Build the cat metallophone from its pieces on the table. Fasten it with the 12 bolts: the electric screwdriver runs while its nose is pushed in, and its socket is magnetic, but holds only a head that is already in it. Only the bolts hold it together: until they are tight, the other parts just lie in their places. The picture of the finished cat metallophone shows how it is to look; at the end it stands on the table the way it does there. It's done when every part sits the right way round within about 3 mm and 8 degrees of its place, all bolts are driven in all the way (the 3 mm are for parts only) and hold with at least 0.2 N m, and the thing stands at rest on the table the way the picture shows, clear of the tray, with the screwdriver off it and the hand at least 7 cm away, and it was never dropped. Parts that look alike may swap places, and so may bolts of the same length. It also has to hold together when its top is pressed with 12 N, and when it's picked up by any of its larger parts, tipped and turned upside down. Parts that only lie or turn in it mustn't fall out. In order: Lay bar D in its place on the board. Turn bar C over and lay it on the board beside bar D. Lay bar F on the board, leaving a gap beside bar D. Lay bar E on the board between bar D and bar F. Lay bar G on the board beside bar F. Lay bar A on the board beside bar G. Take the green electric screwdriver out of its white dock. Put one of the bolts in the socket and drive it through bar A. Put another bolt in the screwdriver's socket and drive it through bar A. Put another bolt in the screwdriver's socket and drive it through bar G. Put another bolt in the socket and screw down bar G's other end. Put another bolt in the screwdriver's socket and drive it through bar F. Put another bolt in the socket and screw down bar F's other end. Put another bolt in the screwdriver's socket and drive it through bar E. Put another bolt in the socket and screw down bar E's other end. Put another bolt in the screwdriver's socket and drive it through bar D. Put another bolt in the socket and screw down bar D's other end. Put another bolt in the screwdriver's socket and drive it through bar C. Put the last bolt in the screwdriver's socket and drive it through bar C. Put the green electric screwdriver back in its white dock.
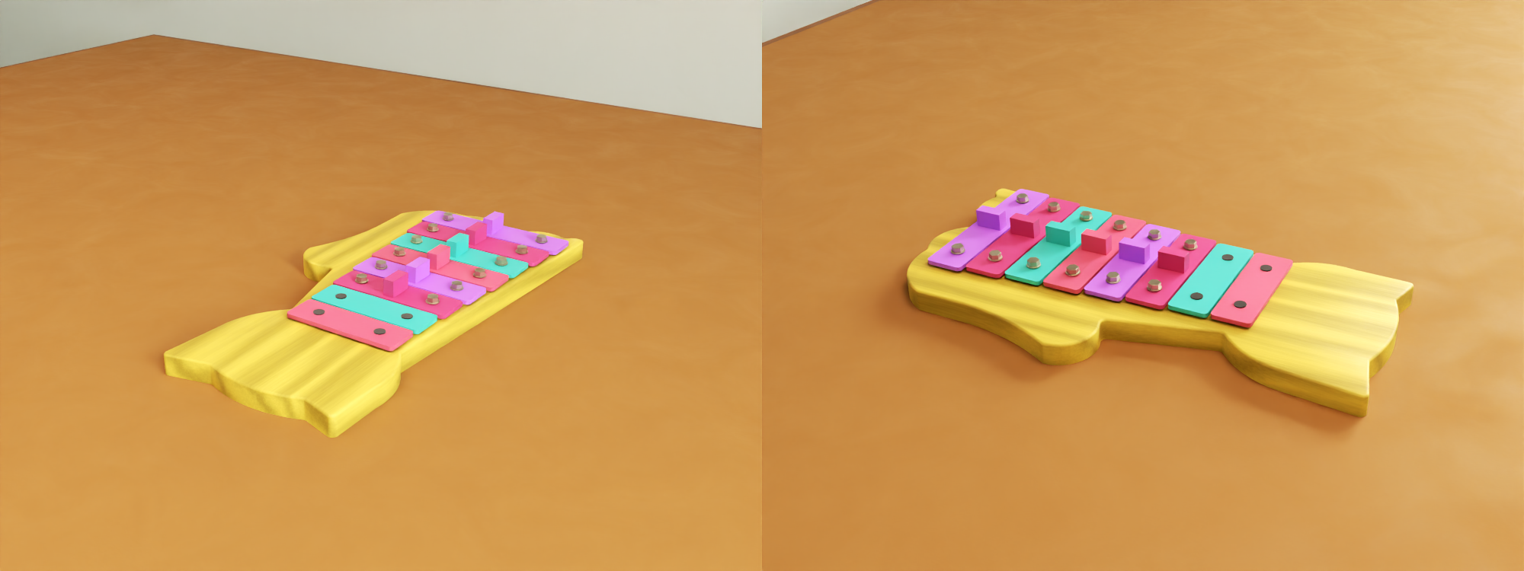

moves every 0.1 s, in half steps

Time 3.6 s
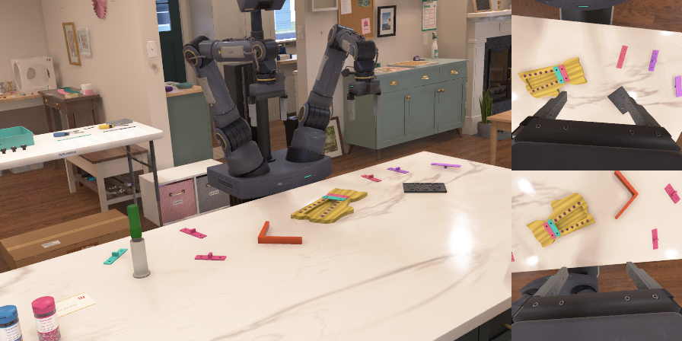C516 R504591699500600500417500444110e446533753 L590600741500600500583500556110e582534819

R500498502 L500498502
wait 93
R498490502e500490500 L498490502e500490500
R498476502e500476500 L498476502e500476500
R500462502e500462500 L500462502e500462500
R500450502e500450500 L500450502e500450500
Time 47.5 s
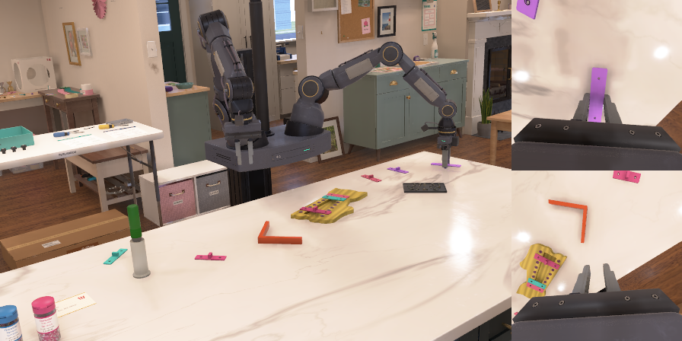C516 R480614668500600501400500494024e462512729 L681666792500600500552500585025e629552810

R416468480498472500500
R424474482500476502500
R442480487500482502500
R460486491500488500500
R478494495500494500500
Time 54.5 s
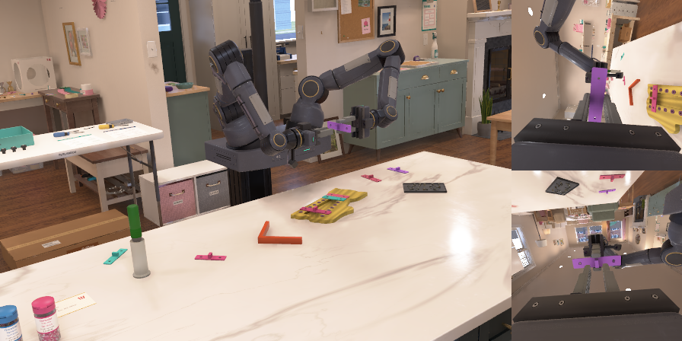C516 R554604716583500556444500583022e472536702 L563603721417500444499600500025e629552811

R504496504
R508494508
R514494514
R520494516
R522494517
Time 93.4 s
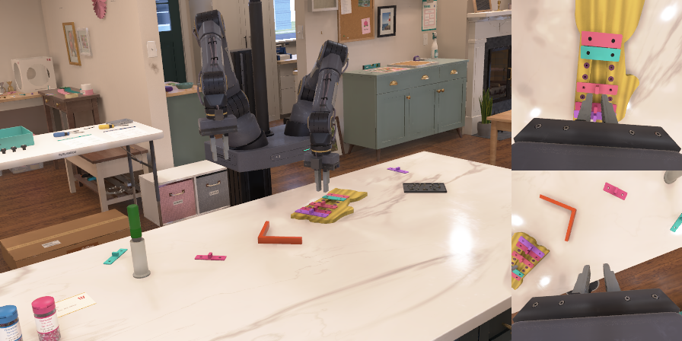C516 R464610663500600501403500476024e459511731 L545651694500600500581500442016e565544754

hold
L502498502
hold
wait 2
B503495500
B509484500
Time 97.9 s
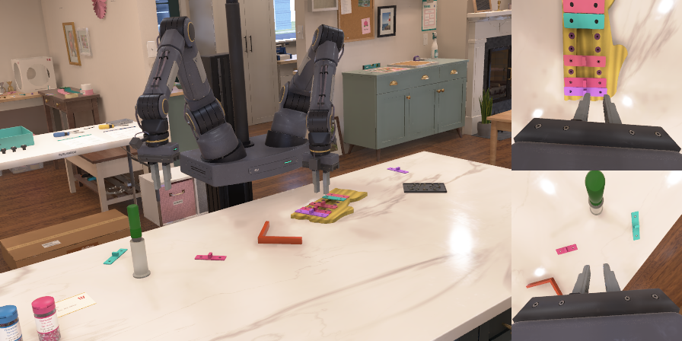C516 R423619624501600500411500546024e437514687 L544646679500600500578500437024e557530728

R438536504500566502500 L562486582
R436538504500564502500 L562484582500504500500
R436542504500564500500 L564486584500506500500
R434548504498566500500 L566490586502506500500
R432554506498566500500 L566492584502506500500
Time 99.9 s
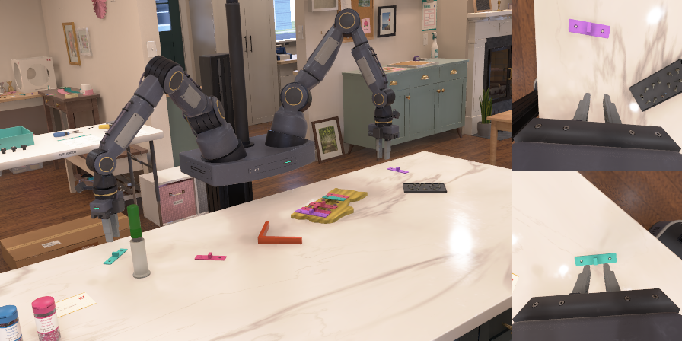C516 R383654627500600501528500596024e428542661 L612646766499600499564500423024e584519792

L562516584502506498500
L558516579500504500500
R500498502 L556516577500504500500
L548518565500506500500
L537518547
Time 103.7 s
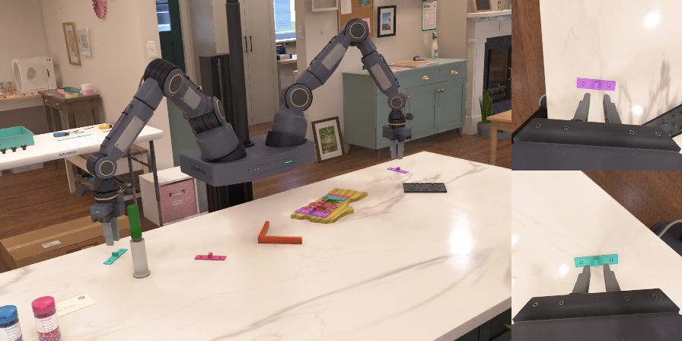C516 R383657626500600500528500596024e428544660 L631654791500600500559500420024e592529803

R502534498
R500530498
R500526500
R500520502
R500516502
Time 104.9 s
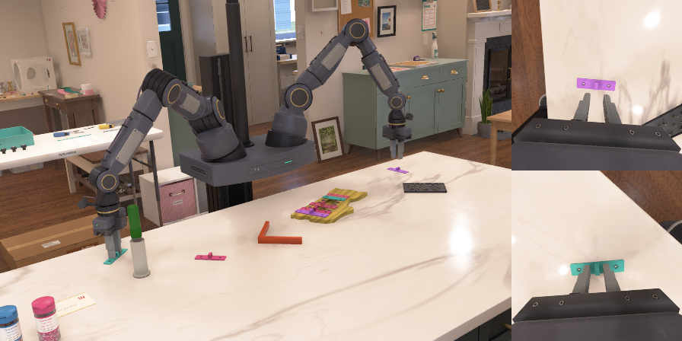C516 R384667625500600501528499596024e426550656 L631654791500600500559500420024e592529803

hold
hold
hold
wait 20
R500492502
R502484502
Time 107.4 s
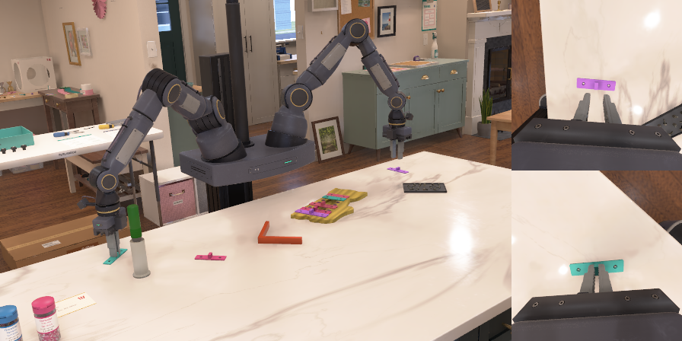C516 R384666625500600501528499596007e426550657 L631654791500600500559500420024e592529803

R508474506500498500500
R520466508500496500500
R540464515500492500500
R557464523500486500500
R573472530500482500500
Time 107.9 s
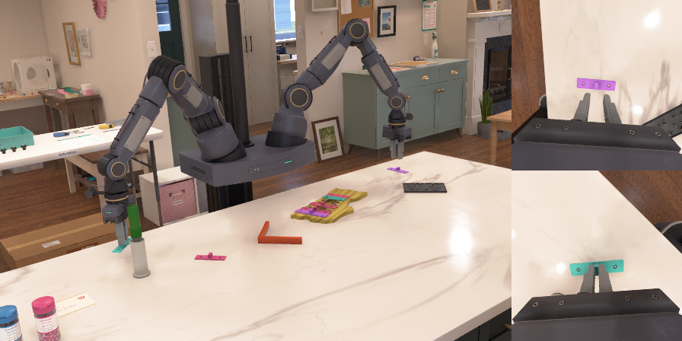C516 R392658629500600500521500598007e431540661 L631654791500600500559500420024e592529803

R587476534500480498500
R595478538500480498500
R595480540500480500500
R593482542500478500500
R591484540502478500500
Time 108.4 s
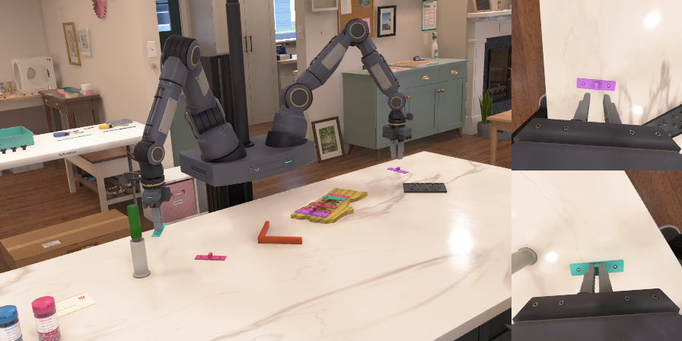C516 R418652639500600500501500600007e442526670 L631654791500600500559500420024e592529803

R591484538502480500500
R595484538500480500500
R595488538500478498500
R599492538500478498500
R595494538500480500500
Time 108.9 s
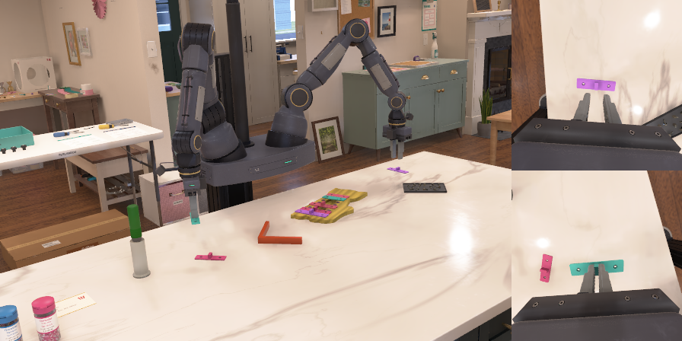C516 R444649649500600500481500598007e455519678 L631654791500600500559500420024e592529803

R591492538502480500500
R593492540500478498500
R595492542500478498500
R591496542500478500500
R595502540500478500500
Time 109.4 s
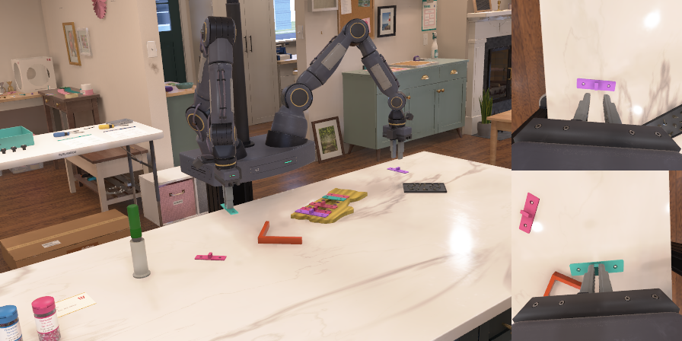C516 R470647660499600500461500592007e471516688 L631654791500600500559500420024e592529803

R595504538500480498500
R597504538502478498500
R595504540502478500500
R597502542500478500500
R597502540500478498500
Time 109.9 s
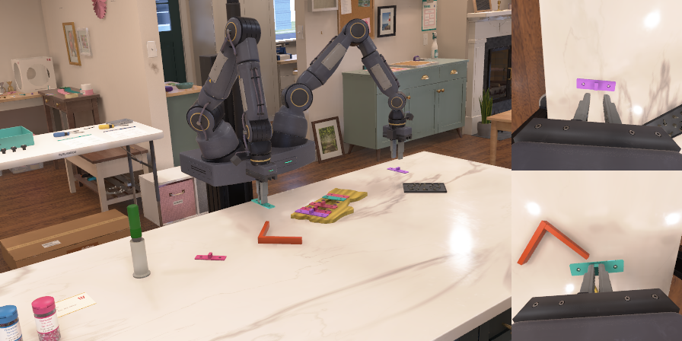C516 R497649671499600500443499582007e488517699 L631654791500600500559500420024e592529803

R597504538500478498500
R595508536500478498500
R593510540500478498500
R587512540500480500500
R587514538500480500500
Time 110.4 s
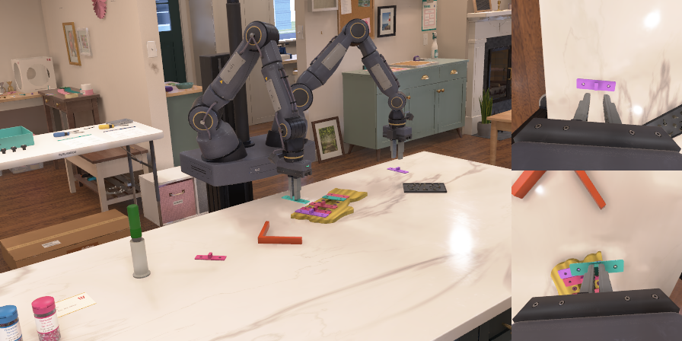C516 R523651682499600500428499569007e502523710 L631654791500600500559500420024e592528803

R579516534500480498500
R569516528500482498500
R550518519500488498500
R532520511500494498500
R514516504
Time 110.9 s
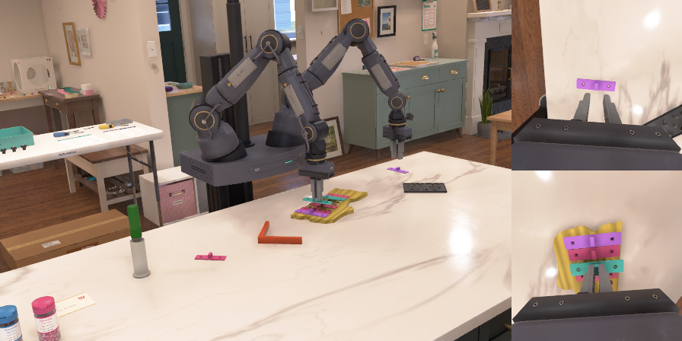C516 R540657688500600500419500558007e511531716 L631654791500600500559500420024e592528803

R502510502500498500500
R498504500
R498502500
hold
hold
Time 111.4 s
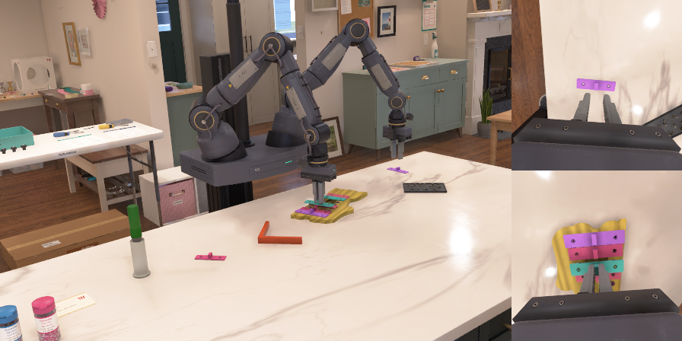C516 R541659688499600500418500558007e513532715 L631654791500600500559500420024e592528803

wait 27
R496502500
R496506500
R498510500
R498514500
R498512502
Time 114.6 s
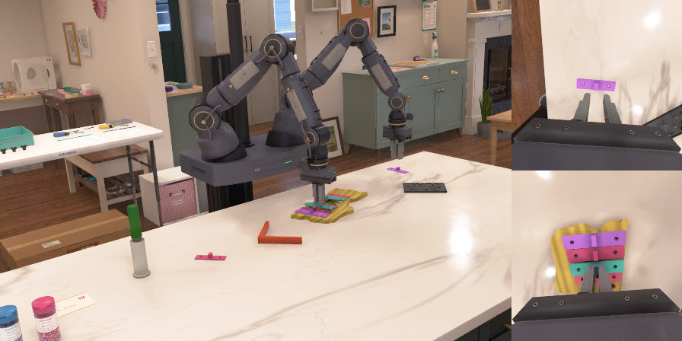C516 R541661688499600500418500558007e514534714 L631654791500600500559500420024e592528803

R498508502
R498504502
R498502502
hold
R498500500
hold
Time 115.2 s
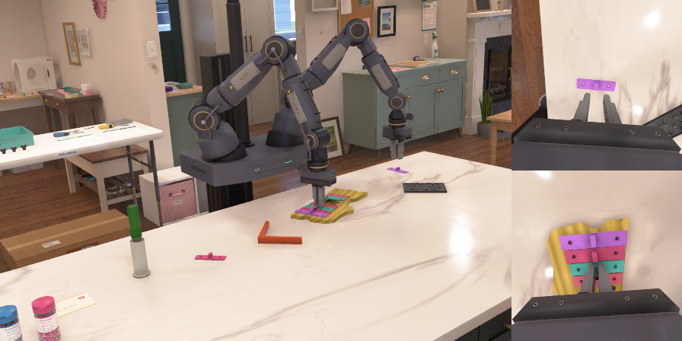C516 R541663689499600500418500558007e514535714 L631654791500600500559500420024e592528803

hold
hold
hold
hold
hold
hold
hold
hold
hold
hold
hold
hold
hold
hold
hold
hold
hold
R498500500500500500514
R498500500500500500509
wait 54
R498498500 L498500502
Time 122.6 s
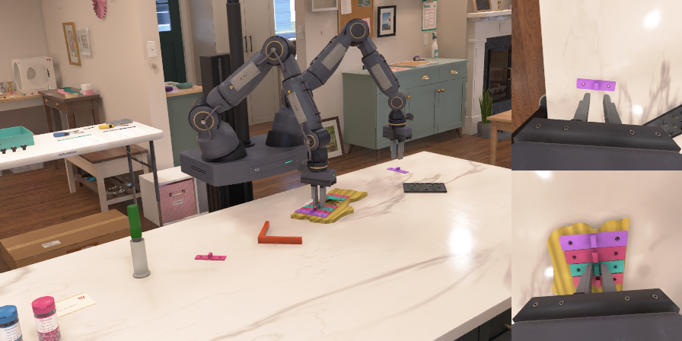C516 R541663688499600500418499558016e515535714 L631654791500600500559500420024e592528803

R498494502 L500506502
R498488502 L502514504
R498482502 L502526508
R498476502 L504532510
R498470500 L504532508
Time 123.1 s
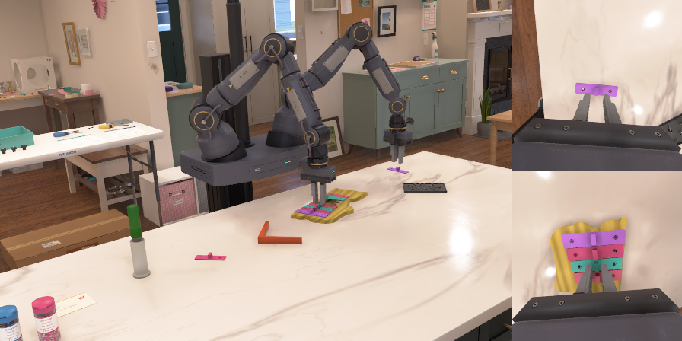C516 R541659689499600500418500558016e513532715 L632660793500600500559500420024e596533804

R498466498 L500528504
R496470500 L498522502
R498476502 L500516500500500500476
R498484502 L498512500
R498488500 L498506500
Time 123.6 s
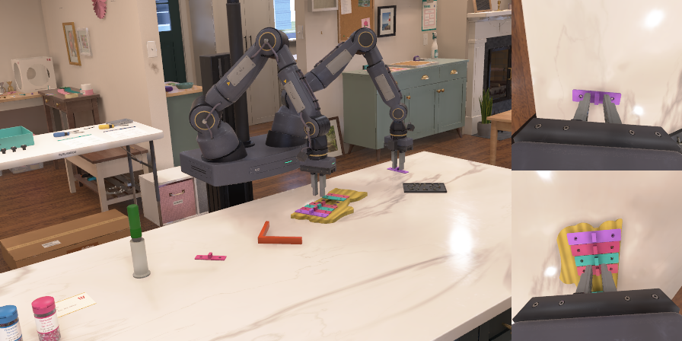C516 R541652689499600500418500558016e510528718 L633666793499600500559500420024e600537804

hold
hold
R498498500
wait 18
R496498500500500500508
R490496494 L498492502
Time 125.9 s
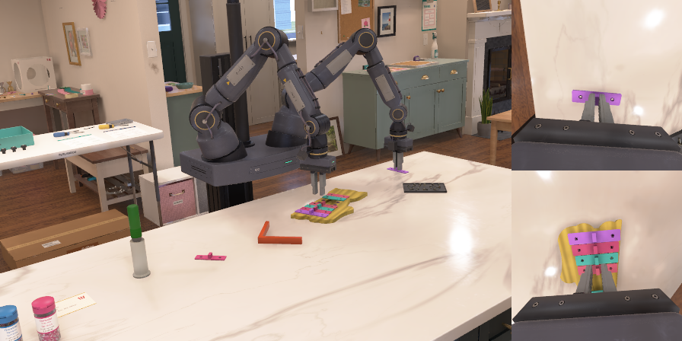C516 R541651688499600500418499558016e509527718 L633666793499600500559500420007e600537804

R480494486500498498500 L498484500
R467488471500496498500 L492474494
R453484457500494500500 L484466488
R437482444500492500500 L475462475500498500500
R430480434500490500500 L463462461500496500500
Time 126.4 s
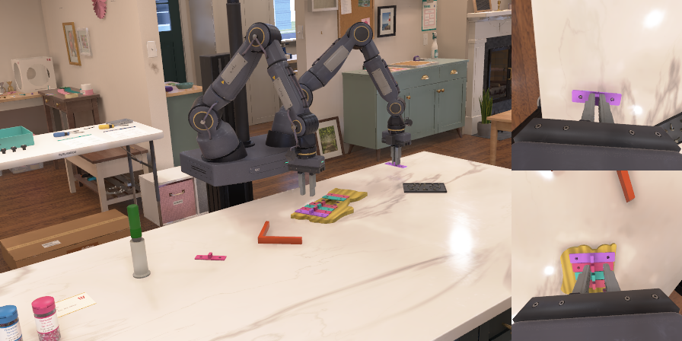C516 R529648677500600500415500553024e503523710 L629659789500600500560500420007e595532802

R424478430500490500500 L449464447500494500500
R422480432500490500500 L440468438500494500500
R422484432500490500500 L434472432500494500500
R420488432500490502500 L432476428500492500500
R420490432500490502500 L432478428500492500500
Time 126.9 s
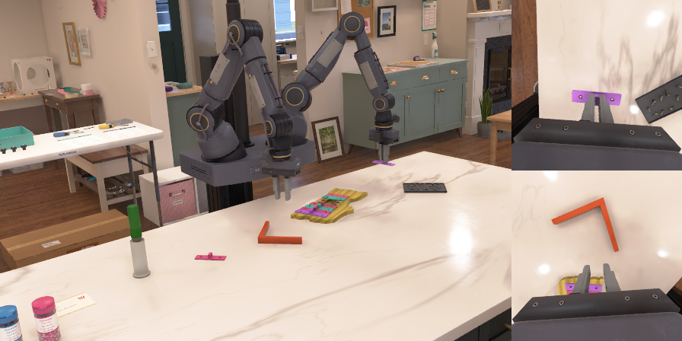C516 R508644658500600501410499545024e488519696 L612651771500600500565500424007e588522792

R422492434500490500500 L436480428500494500500
R420496432500492500500 L436482424500492500500
R420500430498492500500 L436484424500492500500
R424502432498490500500 L436488426500494502500
R422502432500490500500 L434492426498492502500
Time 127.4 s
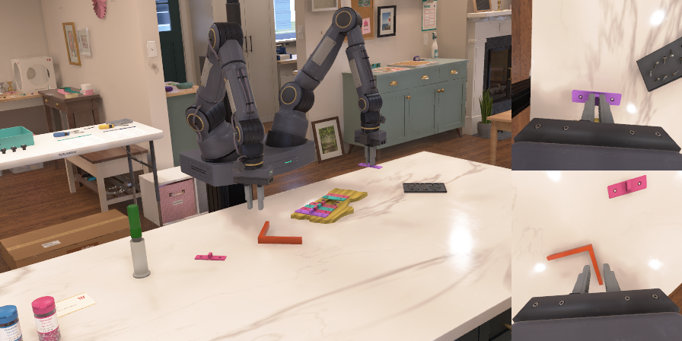C516 R487643639500600500407500536024e474520683 L595647750500600500570501429007e582517779

R424506434500490500500 L434494428498492500500
R424512436500490500500 L434496430500492500500
R422516436500490500500 L430500430500492500500e472498429
R422518434498490500500 L432502430500494500500
R426520436498490500500 L430504428500494500500
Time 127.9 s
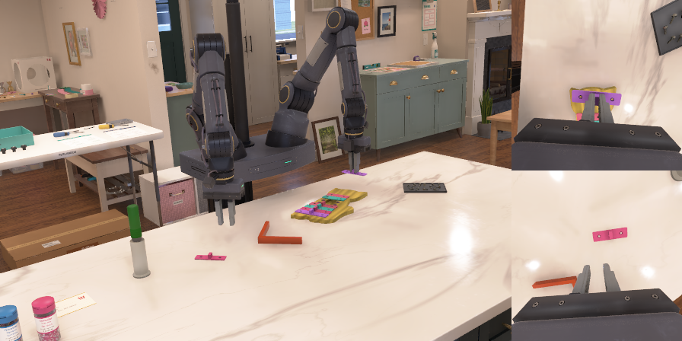C516 R465648621500600501404500527024e462527671 L577647730500600501575500434007e574516761

R433524444500492500500 L432508428498492502500
R449524457500494500500 L432510428498492502500
R465522469498496500500 L434510428498494500500
R480516482 L438512428500494500500
R490510494 L442514433500492500500
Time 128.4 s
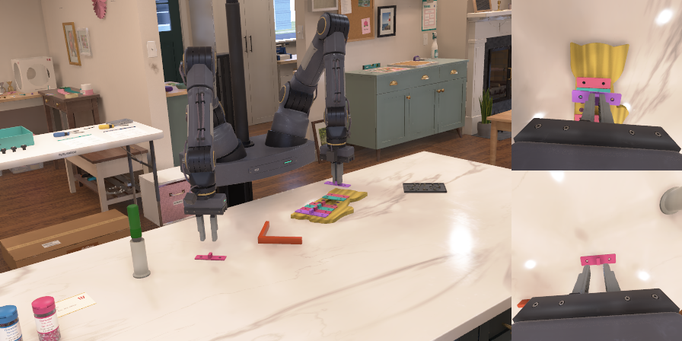C516 R455654611500600501403500523024e455535662 L558651710500600501580501440007e564520743

R498504500 L447518441
L457518451498496500500
L467520463498496502500
L481518480
L492514492
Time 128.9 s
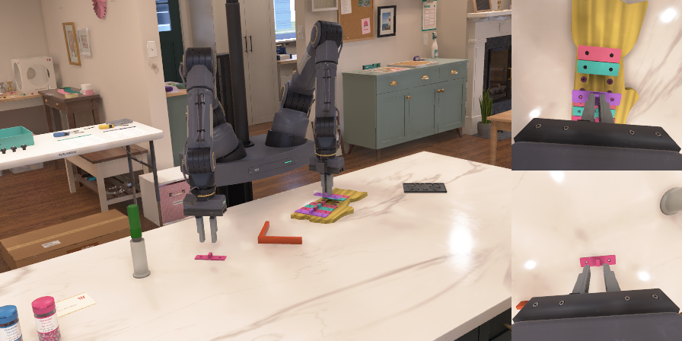C516 R455654611500600500403500523024e455536662 L549656699499600500582501442007e556526731

L496512500
hold
hold
hold
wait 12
L500498502500498500500
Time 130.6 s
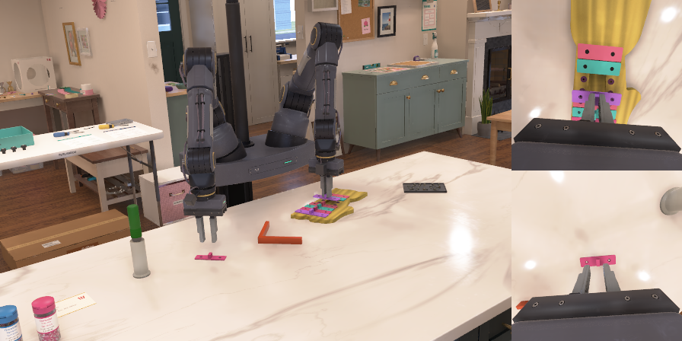C516 R455654611500600500403500523024e455536662 L549658699499600500582501442007e556527730

hold
hold
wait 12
L502504504
L502508504
L500514506
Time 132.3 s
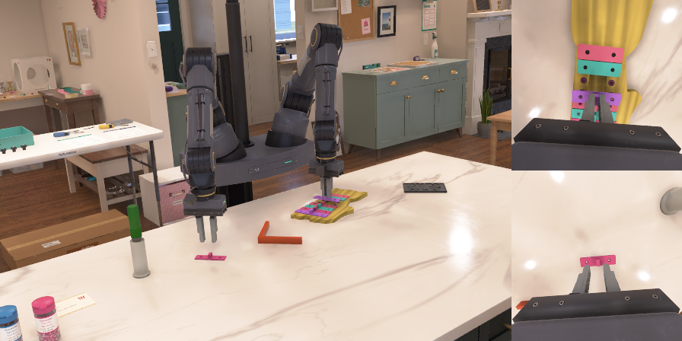C516 R455654611500600500403500523024e455536662 L549659699499600500582501443007e556528729

L500516506
L502516504
L502512504
L500506502
L500502500
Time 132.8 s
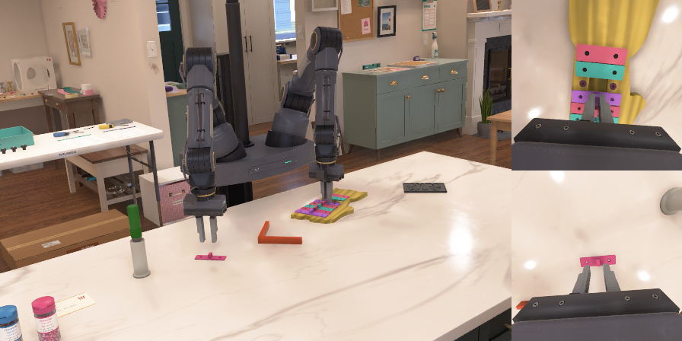C516 R455654611500600500403500523024e455536662 L549663700499600500582501443007e555530726

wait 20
L500500504500500500515
L500500504500500500509
hold
hold
hold
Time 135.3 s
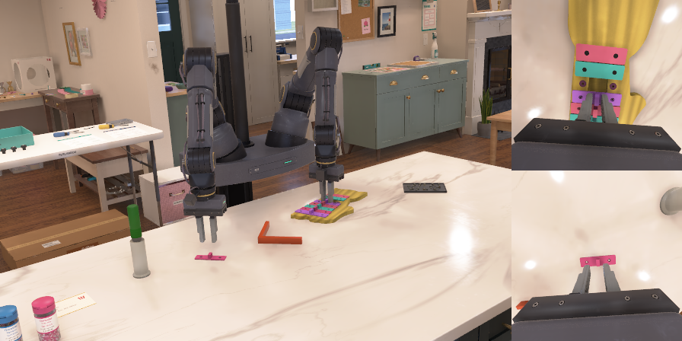C516 R455654611500600500403500523024e455536662 L549663700499600500582501443016e555530726

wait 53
R500500502 L500498502
R500508504 L500494502
R500516508 L500488502
R500526510 L500482500
R500532510 L500476500
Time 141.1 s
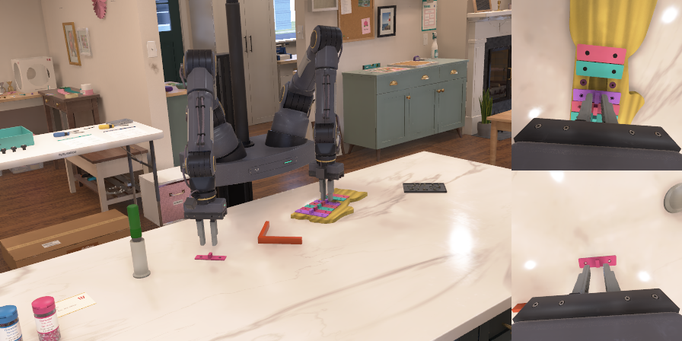C516 R455658612500600500403500523024e455537661 L549660700499600500582501443016e556529728

R500532508 L500470502
R502526506 L500466502
R502522504 L500470502
R500516502500500500476 L500476502
R500512502 L500482502
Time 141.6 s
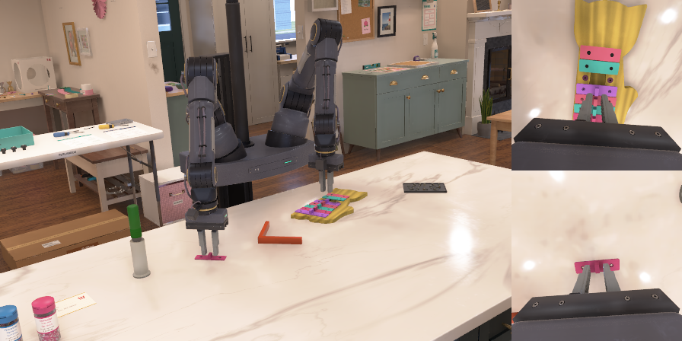C516 R455665613500600501403500523024e456542658 L549653700499600500582501443016e556524733

R500508502 L500488502
hold
hold
hold
hold
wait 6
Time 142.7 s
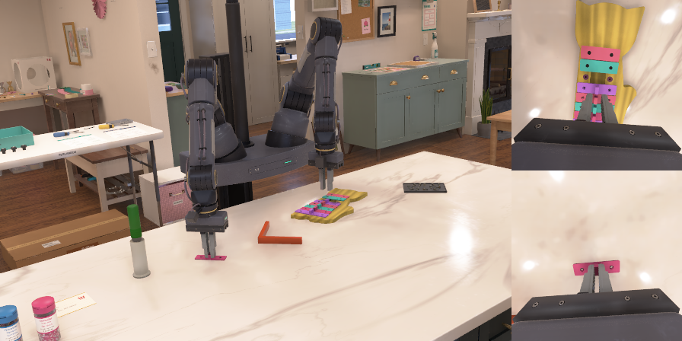C516 R455667613500600501403500523007e456543657 L549651700499600500582501443016e556523734

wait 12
L502498502500500500540
R500492502 L506496504500494500540
R500484502 L514494506500486500540
R506474508 L526492513500472500540
R516466514 L536488515498460500540
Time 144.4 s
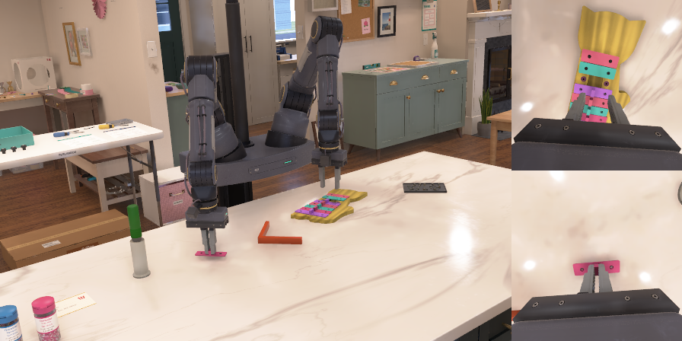C516 R456663613501600500403500523007e456541658 L553650701499600500590501457049e557522736

R531462529500502502500e529468525 L546484517498448500540
R545462541500506502500 L554484517500440500540
R559468557500508500500 L560484519502434500540
R566474568500508500500 L559482521500434500500
R572476572500508500500 L559482521500434500500
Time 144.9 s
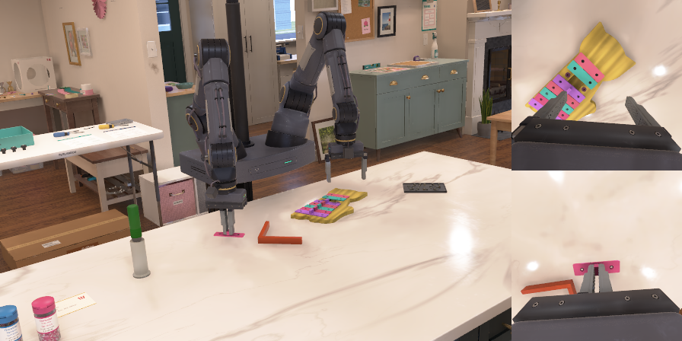C516 R470655627500600500404500529007e465530668 L568646706499600500599501514110e561519743

R576478570500508500500 L559484521500434500500e502494514
R576480570500508500500 L561488522500432498500
R574484572502508500500 L562488520500434498500
R576486574502508500500 L564488520500434500500
R574488572500508500500 L562490520500434500500
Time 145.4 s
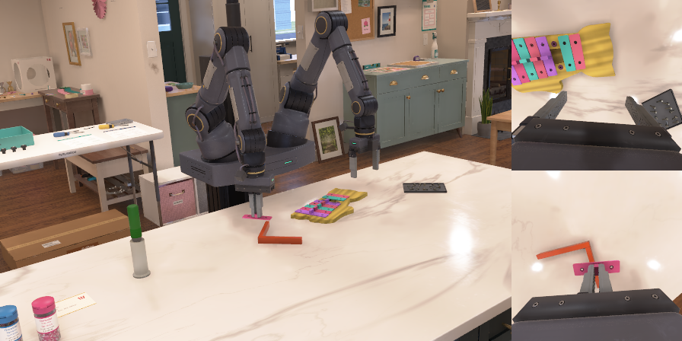C516 R491650647499600500407499536007e478523681 L586642711499600500570501571110e562517746

R572488574500508498500 L559492521500434500500
R572488574500508498500 L559496521500436500500
R574490572500508500500 L560498519500436498500
R578492572500510500500 L560498519500434498500
R576496572502508500500 L558498519500434500500
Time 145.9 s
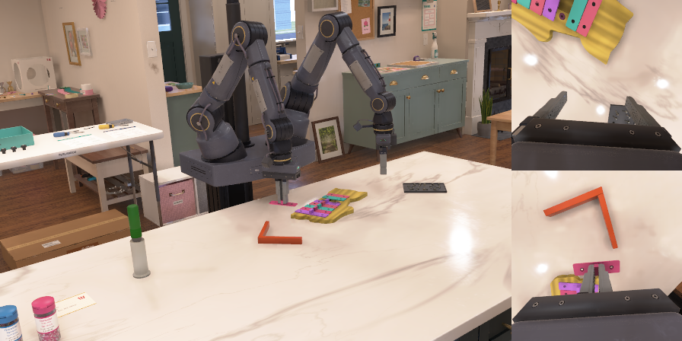C516 R510648664500600500410500543007e492521697 L601642716500600500521500598110e566519746

R572500572502508500500 L556500519500434500500
R572504570500508498500 L556502519500434500500
R574506572500508498500 L556502519500434500500
R570510570500508500500 L556504519500434498500
R572512570500508500500 L558508519500434498500
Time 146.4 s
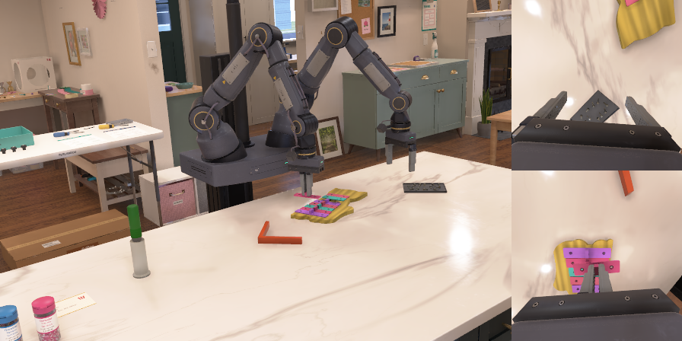C516 R533650686499600500414499551007e504524714 L618643721500600500452500588110e570524742

R570512568500508498500 L558508519500436500500
R570514568500508498500 L556508519500436500500
R562516566500508500500 L556508519500436498500
R555518557500506500500 L556512519500434498500
R539520541500504498500 L552512517500440500500
